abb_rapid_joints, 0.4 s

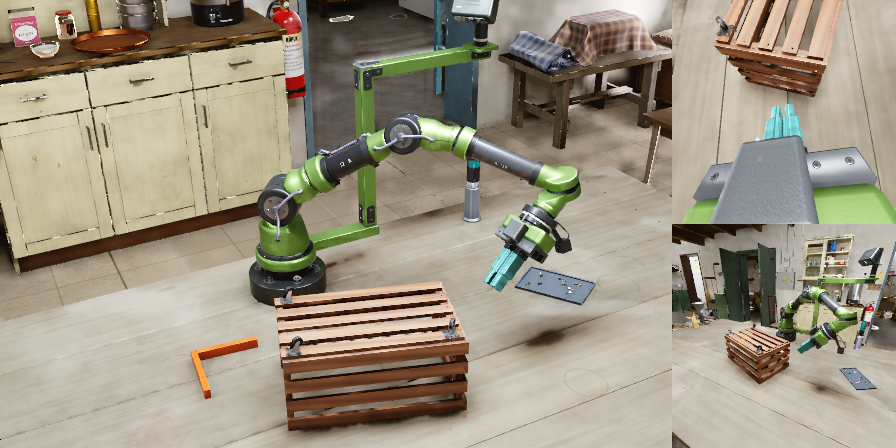R joints -53 54 -15 55 -67 123 84, 411 257 156, 9 -70 -71, -99 -12 0, 6. Camera 1514 -548 981, -81 36 -46, 42 90 -4
MoveAbsJ [-53.1,53.7,-15.0,54.9,-66.6,122.8,83.7], vmax, fine, tool0;
g_MoveTo 5.9;

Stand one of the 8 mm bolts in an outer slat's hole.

MoveAbsJ [-55.7,61.3,-30.1,55.2,-85.0,130.8,69.7], vmax, fine, tool0;
g_MoveTo 0.0;
